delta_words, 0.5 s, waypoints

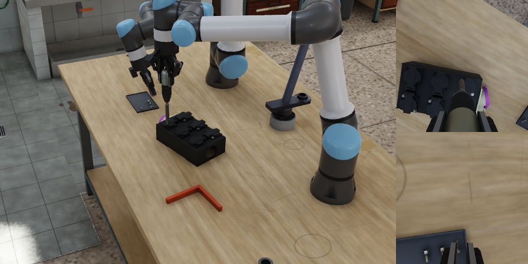R -168 1104 1970, 34 94 -10, 31 -21 -93, 10. L -94 903 1694, 1 100 -2, -81 2 59, 34. Camera 1946, 1 55 83, 100 -2 0

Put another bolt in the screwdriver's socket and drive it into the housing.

R left 28 down 22 away 23 tipaway 3 ccw 7 tipleft 19 L up 1 close 9
